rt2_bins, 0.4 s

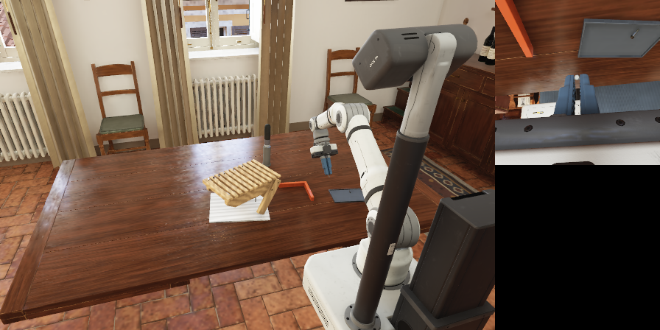R 602 -110 105, -64 2 -77, -4 -100 1, 6. Base. Camera -505 575 874, 83 -23 -50, -27 -96 0

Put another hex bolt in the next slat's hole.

0 147 170 179 125 81 146 255 128 128 128
